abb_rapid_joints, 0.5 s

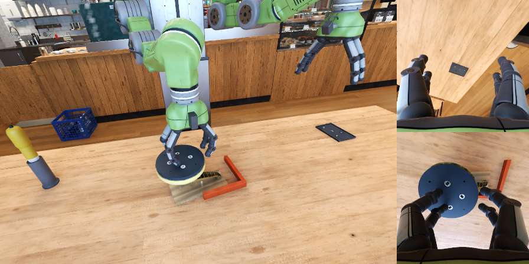R joints -17 30 18 54 48 -131 -37, 588 -39 137, -4 -1 -100, -22 98 -1, 70, tips 18 -45 146, 18 41 147, -18 41 147, -18 -40 147. L joints 25 -8 87 36 64 -153 68, 483 382 269, -1 1 -100, -88 -47 0, 126, tips 18 74 147, 18 -74 147, -18 -74 147, -18 74 147. Torso joints 766. Base. Camera 971 -53 437, -84 8 -53, 14 99 -7
T_ROB_R: MoveAbsJ [-17.3,30.1,17.8,54.1,47.8,-131.3,-37.1], vmax, fine, tool0;
T_ROB_R: g_MoveTo 70.1;
T_ROB_R: Set_thumb [18.2,-45.2,146.5];
T_ROB_R: Set_index [18.4,40.9,147.5];
T_ROB_R: Set_middle [-18.4,40.5,147.2];
T_ROB_R: Set_ring [-18.4,-39.7,147.2];
T_ROB_L: MoveAbsJ [24.5,-8.0,86.6,36.1,64.1,-152.9,67.7], vmax, fine, tool0;
T_ROB_L: g_MoveTo 126.1;
T_ROB_L: Set_thumb [18.5,74.4,147.0];
T_ROB_L: Set_index [18.4,-74.1,146.7];
T_ROB_L: Set_middle [-18.4,-74.2,146.9];
T_ROB_L: Set_ring [-18.4,73.7,147.0];
Set_torso [766.5];
Set_base [0.0,0.0,0.0];

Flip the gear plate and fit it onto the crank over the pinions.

T_ROB_R: MoveAbsJ [-17.4,30.3,17.9,54.0,48.0,-131.6,-36.9], vmax, fine, tool0;
T_ROB_R: g_MoveTo 100.7;
T_ROB_R: Set_thumb [18.2,-58.2,146.5];
T_ROB_R: Set_index [18.4,58.8,146.3];
T_ROB_R: Set_middle [-18.4,58.1,146.8];
T_ROB_R: Set_ring [-18.4,-59.1,146.7];
T_ROB_L: MoveAbsJ [24.6,-8.2,86.7,36.1,64.2,-152.9,67.7], vmax, fine, tool0;
T_ROB_L: Set_thumb [18.5,74.6,147.0];
T_ROB_L: Set_index [18.4,-73.6,146.6];
T_ROB_L: Set_middle [-18.4,-73.5,146.8];
T_ROB_L: Set_ring [-18.4,73.2,147.0];
Set_base [0.1,-0.1,0.0];
